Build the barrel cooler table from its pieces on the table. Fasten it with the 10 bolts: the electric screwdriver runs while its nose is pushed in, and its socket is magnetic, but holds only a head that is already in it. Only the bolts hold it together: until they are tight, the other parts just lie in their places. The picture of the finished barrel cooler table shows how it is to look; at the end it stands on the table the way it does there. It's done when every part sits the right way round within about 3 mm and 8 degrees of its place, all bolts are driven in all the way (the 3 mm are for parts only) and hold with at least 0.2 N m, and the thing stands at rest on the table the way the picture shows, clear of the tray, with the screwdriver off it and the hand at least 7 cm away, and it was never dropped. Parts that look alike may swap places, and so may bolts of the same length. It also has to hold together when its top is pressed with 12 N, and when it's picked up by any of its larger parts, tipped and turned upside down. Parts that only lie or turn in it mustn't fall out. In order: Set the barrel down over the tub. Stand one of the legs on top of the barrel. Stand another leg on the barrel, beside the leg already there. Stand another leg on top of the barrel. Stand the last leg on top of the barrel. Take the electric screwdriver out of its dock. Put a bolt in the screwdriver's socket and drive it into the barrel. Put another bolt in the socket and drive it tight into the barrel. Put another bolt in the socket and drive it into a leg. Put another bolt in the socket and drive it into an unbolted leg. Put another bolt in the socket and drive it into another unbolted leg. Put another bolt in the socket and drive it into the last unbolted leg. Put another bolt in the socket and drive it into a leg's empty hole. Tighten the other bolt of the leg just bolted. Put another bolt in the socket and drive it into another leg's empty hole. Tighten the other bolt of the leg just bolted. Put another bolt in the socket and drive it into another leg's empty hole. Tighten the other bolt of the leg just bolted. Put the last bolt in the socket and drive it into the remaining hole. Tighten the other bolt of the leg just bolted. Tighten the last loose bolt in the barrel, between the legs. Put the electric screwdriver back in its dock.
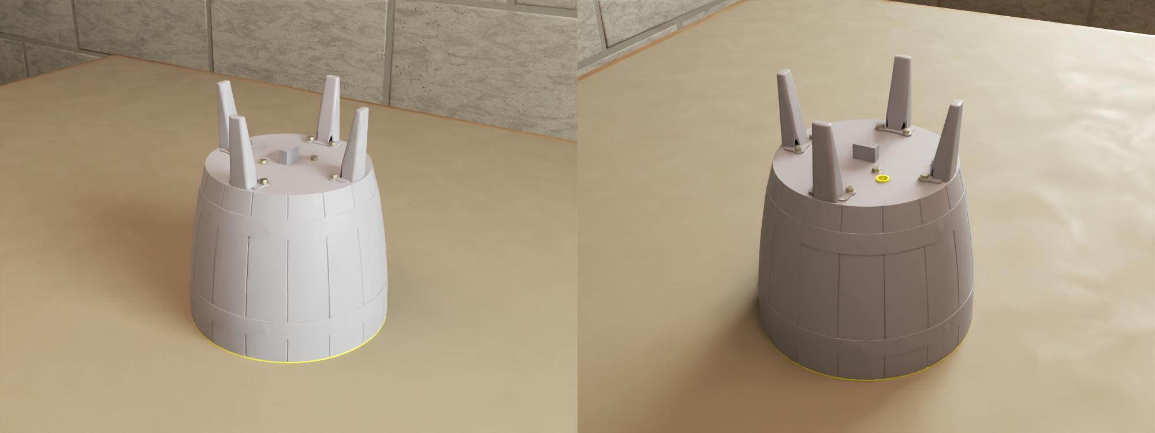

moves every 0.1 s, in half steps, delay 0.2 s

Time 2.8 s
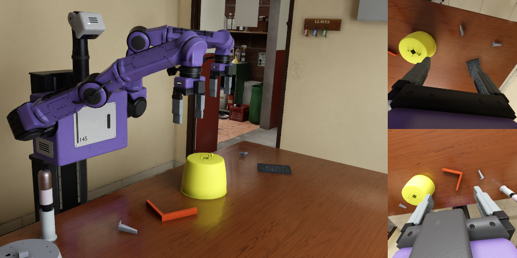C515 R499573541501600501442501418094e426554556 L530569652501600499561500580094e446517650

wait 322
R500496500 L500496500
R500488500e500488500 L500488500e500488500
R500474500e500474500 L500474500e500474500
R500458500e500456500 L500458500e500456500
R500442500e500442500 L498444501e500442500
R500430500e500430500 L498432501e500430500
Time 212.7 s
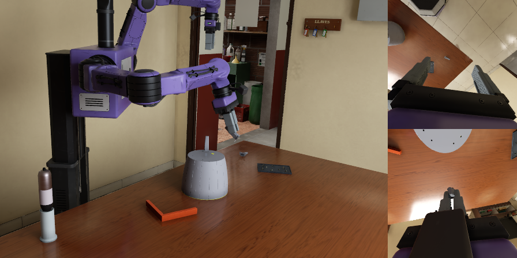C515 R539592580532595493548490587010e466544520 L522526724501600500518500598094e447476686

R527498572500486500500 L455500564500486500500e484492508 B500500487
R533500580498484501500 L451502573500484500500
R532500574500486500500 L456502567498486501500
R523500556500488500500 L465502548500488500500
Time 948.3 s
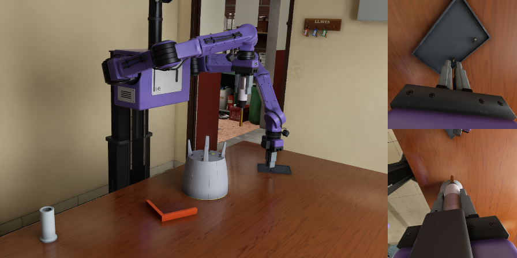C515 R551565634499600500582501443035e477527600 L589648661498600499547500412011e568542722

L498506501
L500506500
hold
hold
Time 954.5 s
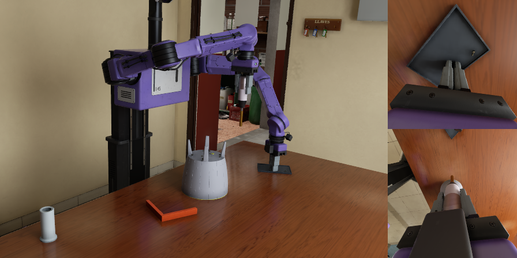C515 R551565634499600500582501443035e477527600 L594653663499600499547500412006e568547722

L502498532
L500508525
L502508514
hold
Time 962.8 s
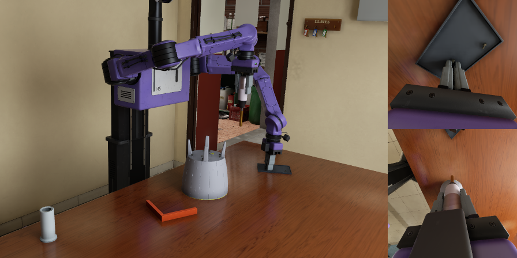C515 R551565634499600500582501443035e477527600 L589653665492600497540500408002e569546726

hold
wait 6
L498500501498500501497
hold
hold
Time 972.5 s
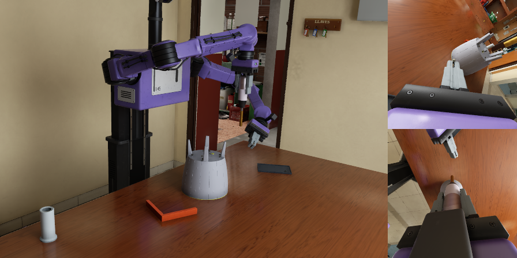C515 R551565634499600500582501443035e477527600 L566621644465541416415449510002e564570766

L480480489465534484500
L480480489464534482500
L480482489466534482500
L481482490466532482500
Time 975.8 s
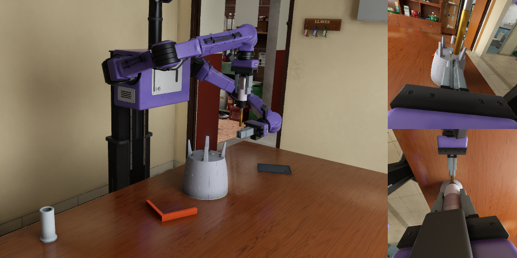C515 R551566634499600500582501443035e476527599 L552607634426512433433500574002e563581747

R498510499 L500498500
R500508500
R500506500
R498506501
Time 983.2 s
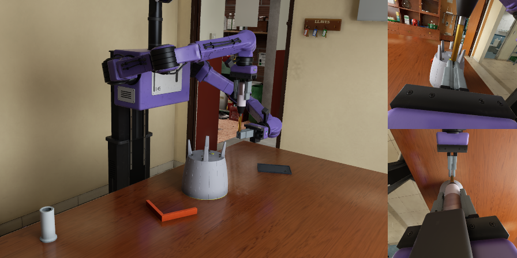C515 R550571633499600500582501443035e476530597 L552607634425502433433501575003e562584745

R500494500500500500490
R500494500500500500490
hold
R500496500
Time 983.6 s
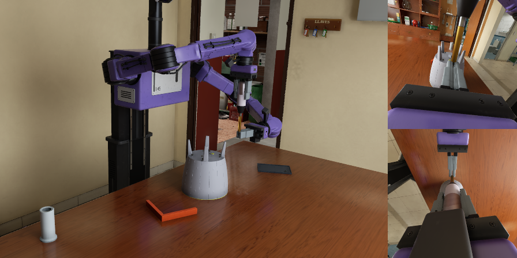C515 R550570633498600500582501443035e476530598 L551607634425501433433501575002e562584746

hold
hold
hold
hold
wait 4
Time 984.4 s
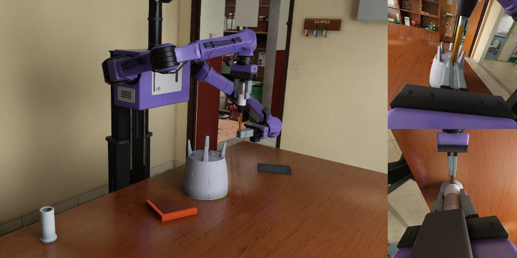C515 R550570633498600501582502443035e476530598 L551607634425501433433501575002e562584746

hold
R500498500499500498500
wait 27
L498500501500500500515
L498500501500500500510
hold
hold
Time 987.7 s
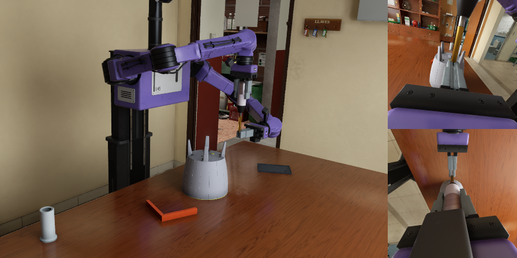C515 R550570633498600501582502443035e476530598 L551607634426501433433501575002e562584746

R498490501 L500502500
R496472499 L500508500
R492458492 L498512499502500499497
R478458473 L490512492505502497500
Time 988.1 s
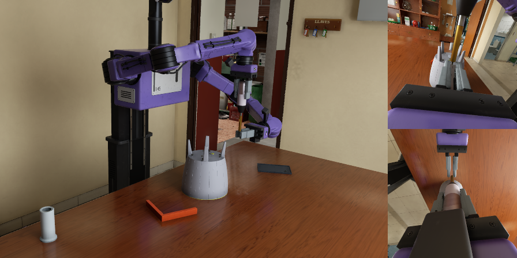C515 R550570633499600500582501443035e476530598 L551607634426501433433501574012e562584746

R462470448 L479510485510506491497
R443488424 L463506470516510483500
R432498406 L451506461523512476505
R425504395 L445504454529512470500
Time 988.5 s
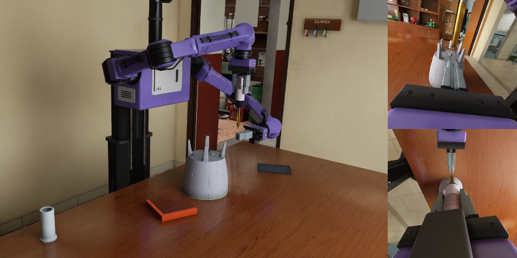C515 R547564629499600500582501443035e473527596 L550609632425505435434500576001e562584744

R423504394 L445504454532508465500
R423504394 L447504454534502462500
R425504395 L451506455531496461500
R425506395 L455504456529492461500
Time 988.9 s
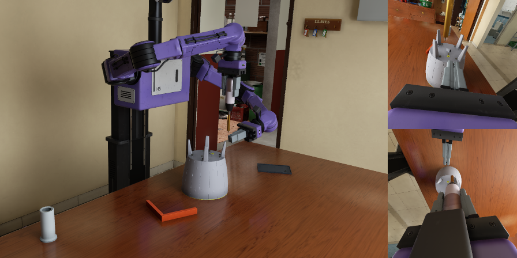C515 R534565610499600501582501443035e457528583 L540610624424530443439498579002e565577737

R429510403 L460506459526490464500
R442524420 L461510461519490470500
R460540442 L461516463513492478500
R477556467 L459524463507494488500
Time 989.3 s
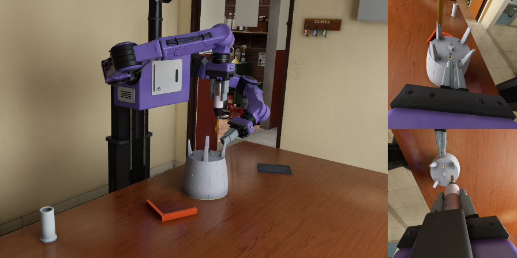C515 R522567595499600501582501443035e443529577 L533611617435553446436499576002e567569730

R490564484 L464528464
R497562495 L470524471501498498500
R498552499 L478518479
R498534501 L487512489
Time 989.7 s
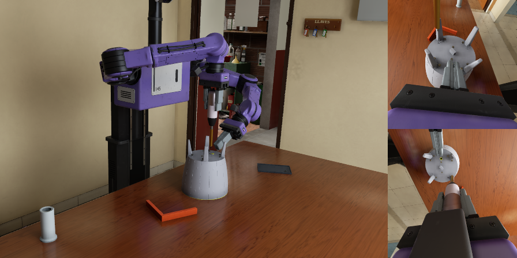C515 R520576590499600500582501443035e439533575 L528614612439558446434500575002e566568725

R498520501 L493508496
R499510502 L498506501
R499508502 L501506502
R498506501 L501506502
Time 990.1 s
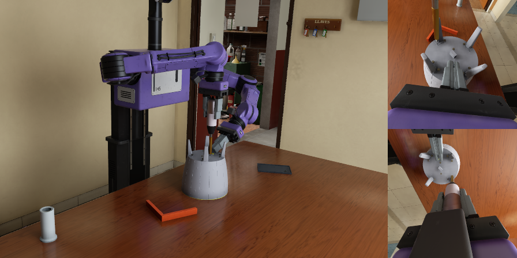C515 R519582590499600500582501443035e438536574 L525616610439558446434500575002e565569722

R498504501 L501506502
hold
R500500500
hold
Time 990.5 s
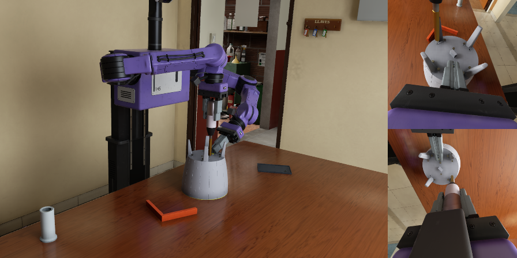C515 R519583590499600500582501443035e438537574 L525617610439558446434500575002e565570722

hold
hold
hold
hold
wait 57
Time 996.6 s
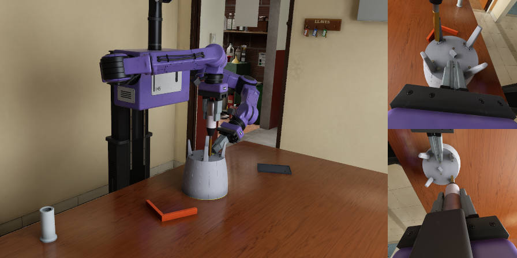C515 R519583590499600500582501443035e438537574 L525617610439558446434500575002e565570722

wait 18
R499500498
R499502498
R499504496
hold
R498502499
R498500499
hold
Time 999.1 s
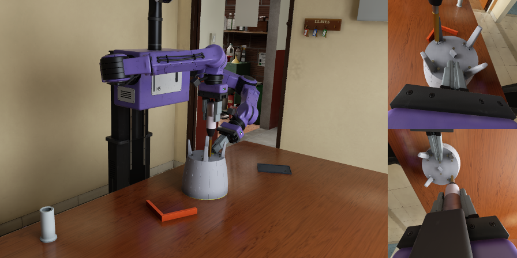C515 R519584590499600500582501443035e438538574 L525617610439558446434500575002e565570722

R499500498
hold
hold
hold
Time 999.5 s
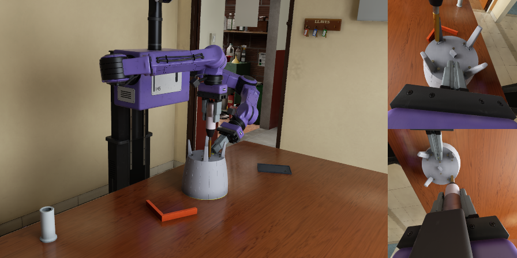C515 R519584590499600500582501443035e437538573 L525617610439558446433500575002e565570722

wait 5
R500500500
hold
R500502500
hold
R501502502
hold
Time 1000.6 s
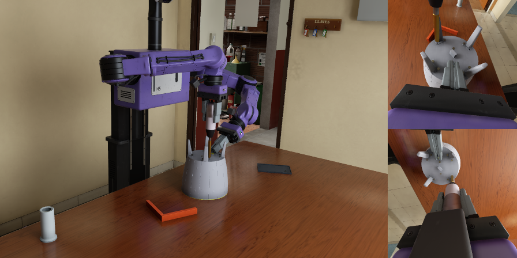C515 R519585590499600500582501443035e437538573 L525617610439558446434500575002e565570722

R501502502
hold
hold
R498500501
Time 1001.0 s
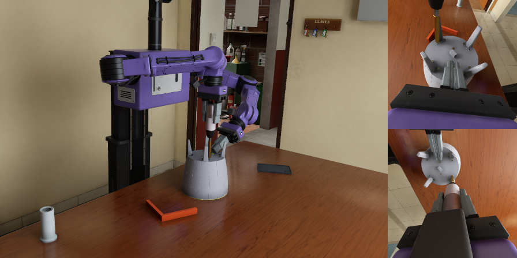C515 R519585590499600500582501443035e437538573 L525617610439558446434500575002e565570722

hold
hold
hold
R501498502501500502500
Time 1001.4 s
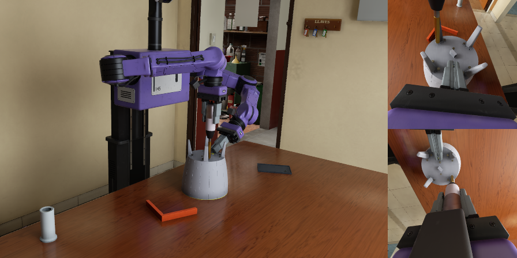C515 R519586590499600500582501443035e437539573 L525617610439558446434500575002e565570722

hold
hold
hold
hold
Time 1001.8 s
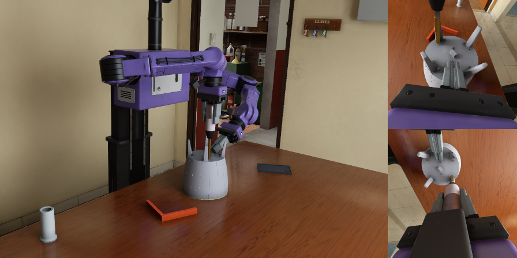C515 R519586590499600501582501443035e437539573 L525617610439558446433500575002e565570722

L498506501
R499500498
R499502498
hold
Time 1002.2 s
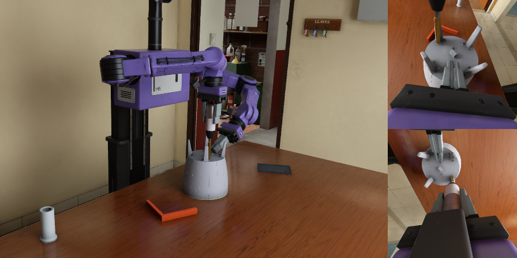C515 R519586590499600501582502443035e437539573 L525617610439558446433500575002e565570722

R500502500
R500502500
hold
R501504498
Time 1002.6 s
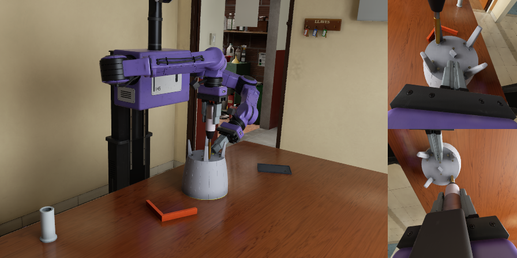C515 R519586590499600501582501443035e437539573 L525617610439558446433500575002e565570722

hold
R503504497
hold
R505502495
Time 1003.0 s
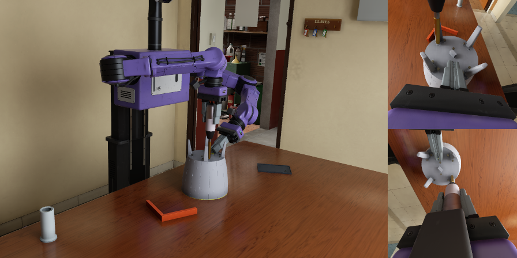C515 R519586590498600501582502443035e437539573 L525617610439558445433500575002e565570722

R505502495
hold
R502504499
R498504501
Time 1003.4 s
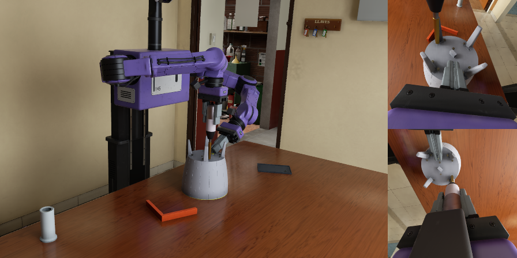C515 R519586590498600501582502443035e438539574 L525617610439558445433500575002e565570722

R496502501
R496502501
hold
hold
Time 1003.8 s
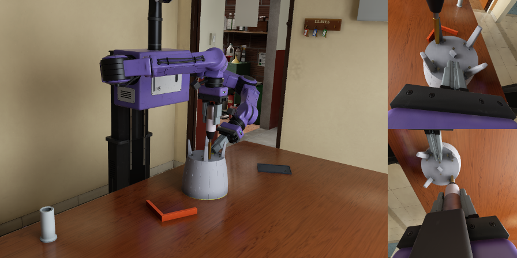C515 R519586590498600501582502443035e438539573 L525617610439558445433500575002e565570722

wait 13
R500504500
R500506500
R500508500
R500508500
R500508500
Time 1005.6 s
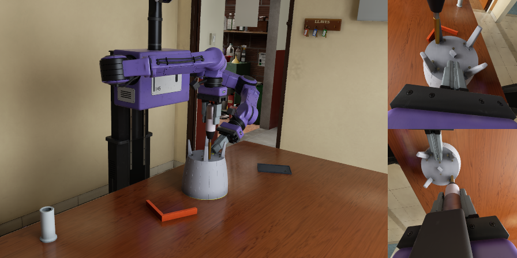C515 R519586590499600500582501443035e437539573 L525617610439558445433500575002e565570722

R500508500
R500508500
R500508500
hold
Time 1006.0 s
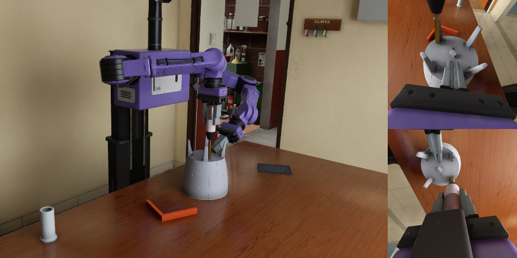C515 R519587590499600500582501443035e437539573 L525617610439558445433500575002e565570722

hold
hold
hold
hold
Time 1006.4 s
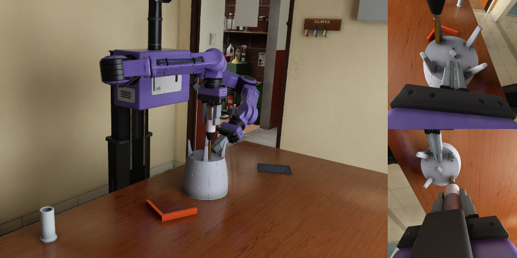C515 R519587590499600500582501443035e437539573 L525617610439558445433500575002e565570722

hold
hold
hold
R500508500
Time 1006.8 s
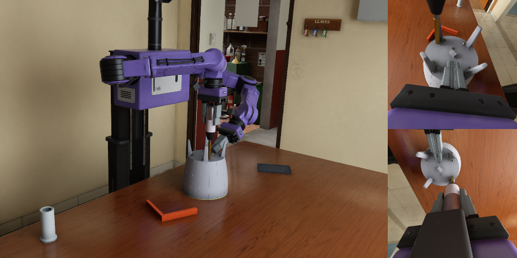C515 R519587590499600500582501443035e437539573 L525617610439558445433500575002e565570722

hold
hold
R500508500
hold
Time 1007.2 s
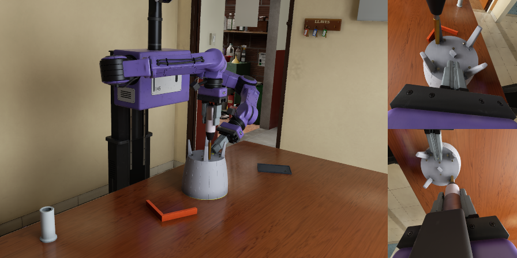C515 R519587590499600500582501443035e437539573 L525617610439558445433500575002e565570722

hold
hold
R502508499
hold
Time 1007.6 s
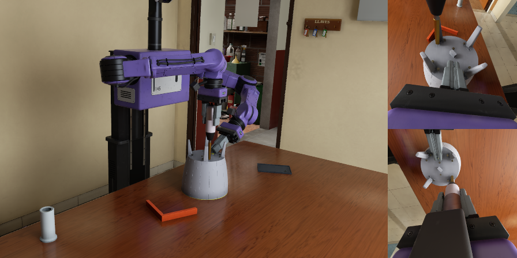C515 R519587590499600500582501443035e437539573 L525617610439558445433500575002e565570722

hold
hold
hold
hold
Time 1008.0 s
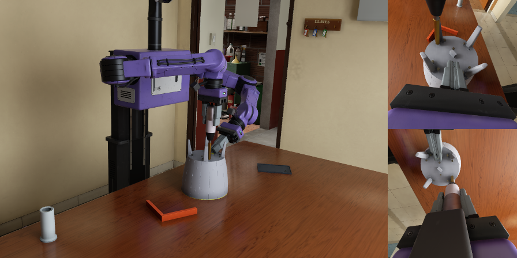C515 R519588590498600500582501443035e438539573 L525617610439558445433500575002e565570722

hold
hold
hold
hold
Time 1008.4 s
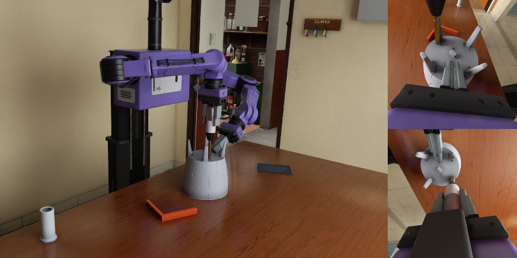C515 R519588590498600500582501443035e438539573 L525617610439558445433500575002e565570722

hold
hold
hold
R500506500
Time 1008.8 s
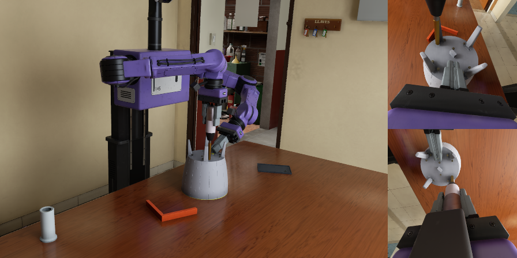C515 R519588590498600500582501443035e438539573 L525617610439558445433500575002e565570722

hold
hold
hold
hold
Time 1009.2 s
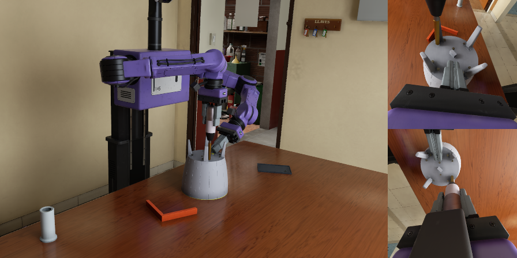C515 R519588590498600500582501443035e438539573 L525617610439558445433500575002e565570722

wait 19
R500502500
R500500500
R500496500
R499494498
R500492500
R500490500
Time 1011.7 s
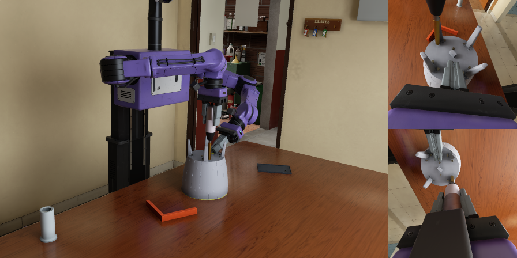C515 R519587590498600500582501443035e438539573 L525617610439558445433500575002e565570722

R500486500
R497482503
R483482506
R471490509
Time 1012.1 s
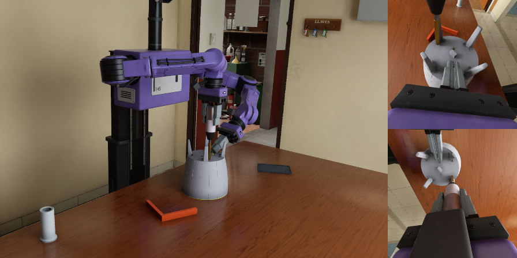C515 R519586590498600501582502443035e437538573 L525617610439558446433500575002e565570722

R464494505
R467498500
R477498498
hold
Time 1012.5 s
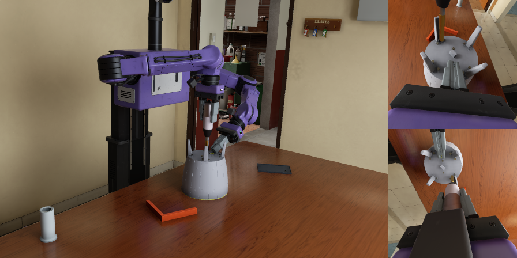C515 R516585591499600500582501443035e434538573 L525617610439558446433500575002e565570722

hold
hold
hold
hold
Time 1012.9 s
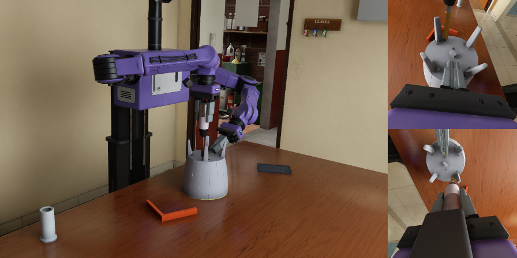C515 R513585591498600501582502443035e432538573 L525617610439558446433500575002e565570722

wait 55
R501498498
R503500495
hold
hold
R502500499
hold
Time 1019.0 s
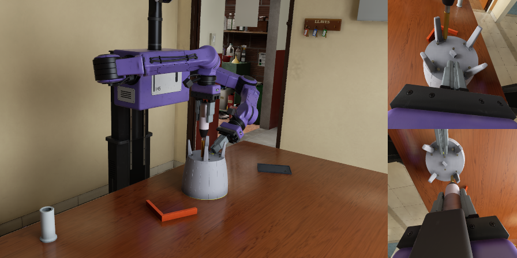C515 R513585590498600501582502443035e432538573 L525617610439558446433500575002e565570722

R500502500
hold
R500500500
hold
hold
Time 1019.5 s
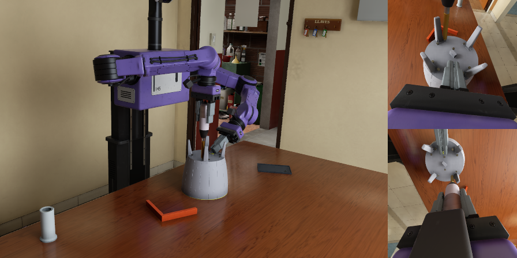C515 R513585590498600501582502443035e432539573 L525617610439558446433500575002e565570722

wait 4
R500500500
R501500502
R501502502
R502502501
R502502499
R502502499
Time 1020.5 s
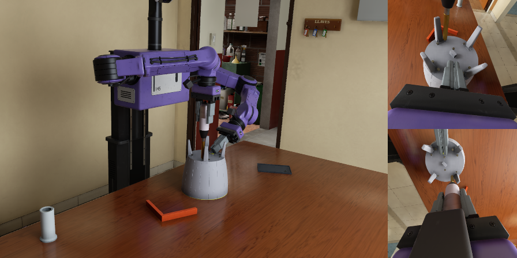C515 R513586590498600501582502443035e432539573 L525617610439558446433500575002e565570722

hold
R500502500
hold
hold
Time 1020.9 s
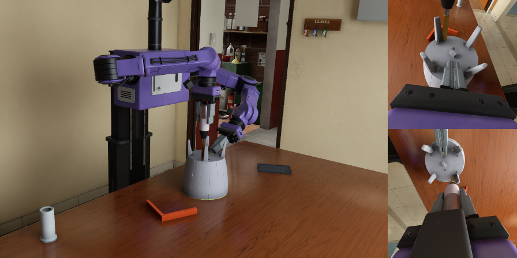C515 R513586590498600501582502443035e432539573 L525617610439558445433500575002e565570722

hold
hold
hold
hold
